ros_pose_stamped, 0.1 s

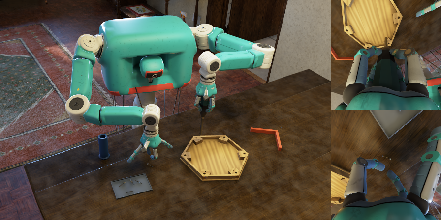R 447 -89 61, -1 0 -100, -98 -21 1, 12, tips 0 -12 111, 96 0 108, 0 12 111, -96 0 108. L 401 152 240, 0 0 -100, 36 -93 0, 26, tips 0 20 122, 20 0 122, 0 -20 122, -20 0 122. Base. Camera 1527 -386 1104, -77 25 -58, 28 96 4
right_pose: {position: {x: 0.4467, y: -0.0889, z: 0.0614}, orientation: {x: 0.777, y: -0.629, z: -0.003, w: 0.001}}
right_gripper: {position: 0.0115}
right_thumb: {thumb_x: 0.0000, thumb_y: -0.0125, thumb_z: 0.1112}
right_index: {index_x: 0.0961, index_y: 0.0000, index_z: 0.1084}
right_middle: {middle_x: 0.0000, middle_y: 0.0125, middle_z: 0.1113}
right_ring: {ring_x: -0.0962, ring_y: 0.0000, ring_z: 0.1083}
left_pose: {position: {x: 0.4012, y: 0.1518, z: 0.2404}, orientation: {x: -0.983, y: -0.181, z: 0.000, w: 0.002}}
left_gripper: {position: 0.0263}
left_thumb: {thumb_x: 0.0000, thumb_y: 0.0196, thumb_z: 0.1217}
left_index: {index_x: 0.0196, index_y: 0.0000, index_z: 0.1222}
left_middle: {middle_x: 0.0000, middle_y: -0.0201, middle_z: 0.1225}
left_ring: {ring_x: -0.0201, ring_y: 0.0000, ring_z: 0.1224}
base: {forward: 0.0000, left: 0.0000, turn_left: 0.000}

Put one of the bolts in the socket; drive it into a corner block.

right_pose: {position: {x: 0.4466, y: -0.0882, z: 0.0592}, orientation: {x: 0.647, y: -0.763, z: -0.001, w: 0.000}}
right_gripper: {position: 0.0116}
right_thumb: {thumb_x: 0.0000, thumb_y: -0.0124, thumb_z: 0.1115}
right_index: {index_x: 0.0955, index_y: 0.0000, index_z: 0.1086}
right_middle: {middle_x: 0.0000, middle_y: 0.0125, middle_z: 0.1115}
right_ring: {ring_x: -0.0963, ring_y: 0.0000, ring_z: 0.1082}
left_pose: {position: {x: 0.4011, y: 0.1517, z: 0.2416}, orientation: {x: -0.983, y: -0.181, z: -0.001, w: 0.002}}
left_gripper: {position: 0.0113}
left_thumb: {thumb_x: 0.0000, thumb_y: -0.0064, thumb_z: 0.1047}
left_index: {index_x: -0.0204, index_y: -0.0060, index_z: 0.0892}
left_middle: {middle_x: -0.0010, middle_y: 0.0219, middle_z: 0.0875}
left_ring: {ring_x: 0.0219, ring_y: -0.0060, ring_z: 0.0854}
